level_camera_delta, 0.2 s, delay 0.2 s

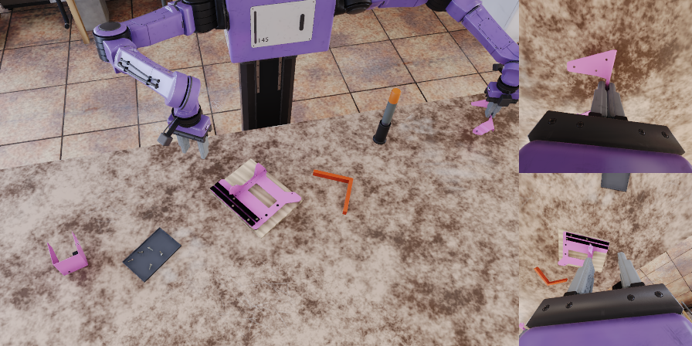R -172 886 695, 1 100 0, -94 1 35, 44. L 806 1099 1024, 2 100 1, 99 -2 -14, 5. Base. Camera 1932, 0 82 57, 100 0 0

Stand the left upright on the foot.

R523500491501496501500 L510505525501495501495 B534502562
